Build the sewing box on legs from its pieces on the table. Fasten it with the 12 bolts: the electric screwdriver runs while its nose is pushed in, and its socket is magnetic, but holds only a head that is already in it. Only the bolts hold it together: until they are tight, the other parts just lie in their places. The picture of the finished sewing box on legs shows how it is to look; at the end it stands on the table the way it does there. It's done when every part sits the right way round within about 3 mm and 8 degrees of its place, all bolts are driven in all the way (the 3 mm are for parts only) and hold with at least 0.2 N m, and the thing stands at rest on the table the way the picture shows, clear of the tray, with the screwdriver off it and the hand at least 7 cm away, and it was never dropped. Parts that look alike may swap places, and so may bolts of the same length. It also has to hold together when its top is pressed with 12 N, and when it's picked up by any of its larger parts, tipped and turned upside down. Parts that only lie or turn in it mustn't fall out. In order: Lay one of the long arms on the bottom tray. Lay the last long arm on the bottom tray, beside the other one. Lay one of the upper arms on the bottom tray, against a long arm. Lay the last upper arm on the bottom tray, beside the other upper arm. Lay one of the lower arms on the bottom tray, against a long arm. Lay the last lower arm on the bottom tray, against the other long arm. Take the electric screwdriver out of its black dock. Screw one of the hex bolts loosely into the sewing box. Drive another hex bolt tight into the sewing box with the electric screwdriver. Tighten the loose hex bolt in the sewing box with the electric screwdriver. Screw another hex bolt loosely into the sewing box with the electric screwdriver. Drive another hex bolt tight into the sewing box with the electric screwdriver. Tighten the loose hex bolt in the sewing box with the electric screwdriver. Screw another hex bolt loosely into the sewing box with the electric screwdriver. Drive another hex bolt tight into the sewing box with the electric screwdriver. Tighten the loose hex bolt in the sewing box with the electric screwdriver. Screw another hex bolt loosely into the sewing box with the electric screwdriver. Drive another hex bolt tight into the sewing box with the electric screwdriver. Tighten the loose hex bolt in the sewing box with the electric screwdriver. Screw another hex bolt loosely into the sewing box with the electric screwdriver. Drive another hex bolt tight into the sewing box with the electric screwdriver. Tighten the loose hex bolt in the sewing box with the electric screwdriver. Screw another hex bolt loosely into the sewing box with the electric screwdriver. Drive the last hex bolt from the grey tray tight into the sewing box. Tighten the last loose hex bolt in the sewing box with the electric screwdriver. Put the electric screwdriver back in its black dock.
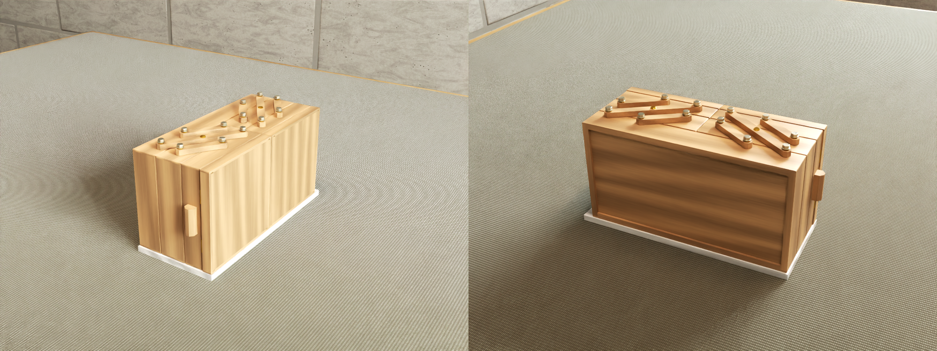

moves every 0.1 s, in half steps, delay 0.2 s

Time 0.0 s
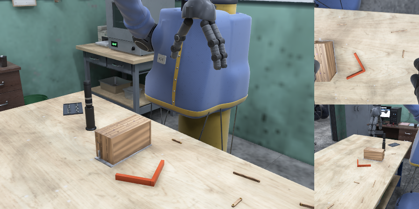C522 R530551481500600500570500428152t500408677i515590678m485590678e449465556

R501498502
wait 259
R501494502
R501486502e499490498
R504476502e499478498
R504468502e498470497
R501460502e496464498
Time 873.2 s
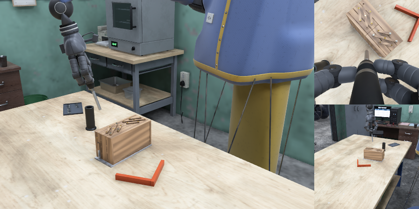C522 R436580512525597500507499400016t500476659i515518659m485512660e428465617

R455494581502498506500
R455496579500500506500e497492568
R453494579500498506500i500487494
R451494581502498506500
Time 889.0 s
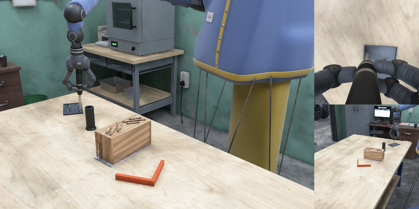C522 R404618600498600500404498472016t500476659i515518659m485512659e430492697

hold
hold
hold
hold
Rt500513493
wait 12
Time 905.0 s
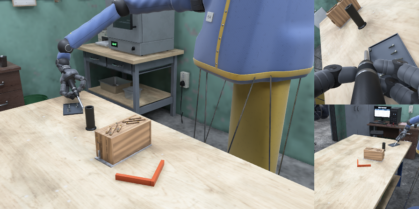C522 R393632624546544423420558485016t500477658i515519659m485512660e448527729

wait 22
R500498498
R492502496
R486506492500502500500
R486508492
R492508494
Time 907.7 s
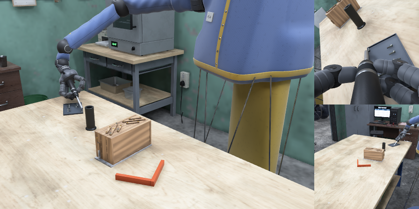C522 R391633623545543422420558486016t500477658i515519659m485512660e447528727

R498508496
R506506498
R512502498
R514498498t500511495
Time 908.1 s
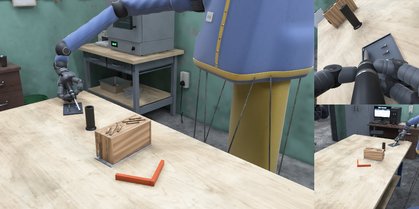C522 R390635623545543422420558486016t500477658i515519659m485512660e446529726

R514496498
R510496496
R506496496
Ri500486493
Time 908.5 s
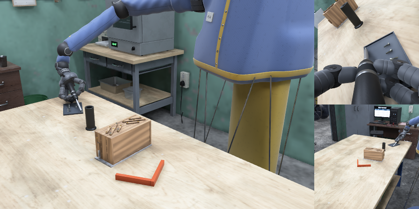C522 R392636622545543422420558486016t500477658i515519659m485512660e447530727

hold
hold
hold
hold
Rm500492495
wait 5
R504496498
hold
hold
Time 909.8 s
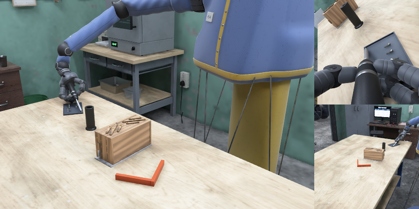C522 R392636622545543422420558486016t500477658i515519659m485512660e447530727

R502496498
hold
R504496496
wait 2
R502496498
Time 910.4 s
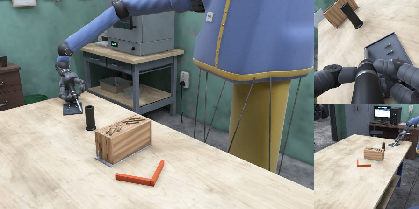C522 R393636621545543422420558486016t500477658i515519659m485512660e447530727

hold
R504496496
R504496496502500502500
R502496500t500511496i500486494
hold
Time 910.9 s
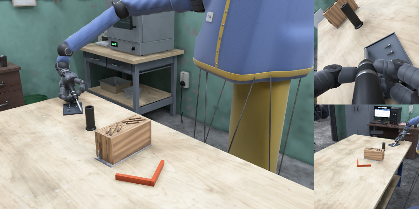C522 R393636621545543422420558486016t500477658i515519659m485512660e447530727

hold
Rm500492494
hold
hold
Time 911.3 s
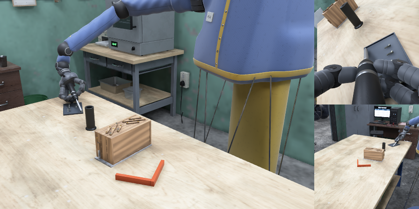C522 R393636621545544422419558486016t500477658i515519659m485512660e447530727

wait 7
R504496498498496508500
R504496496492490520500
R504496496486486528500
R502496496486484528500
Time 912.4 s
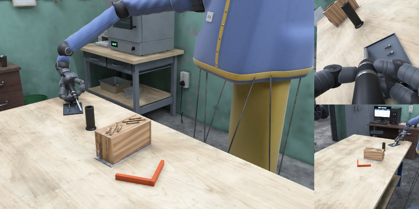C522 R393636621545544422416552481016t500477658i515519659m485512660e447529727

R502496498486486528500
R502496496486486530500
R504498498486486530500
R504496498486484528500
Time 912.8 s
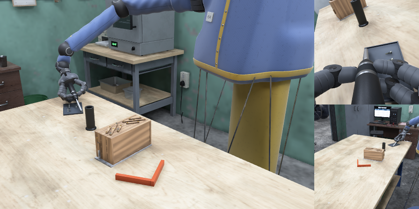C522 R392636621544544422411530467016t500477658i515519659m485512660e448528728

R504496498486484528500m500491494
R502496496484486528500
R504498496484486528500
R504496496486486530500
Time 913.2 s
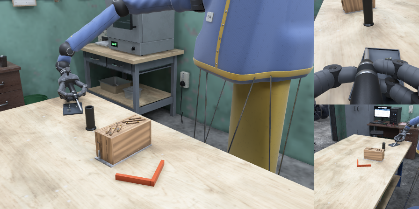C522 R392636621543543421412503453016t500476658i515518659m485512660e447527728

R502496496486486530500
R502496498486484528500
R502496498486484528500
R502496496484486528500i500487495
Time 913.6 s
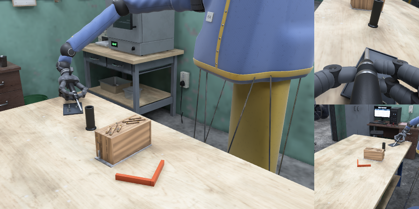C522 R392636621543543421418482445016t500476659i515518659m485512660e447526728

R504496496484486528500
R504496498486486528500
R502496498486486528500
R502496496484486528500
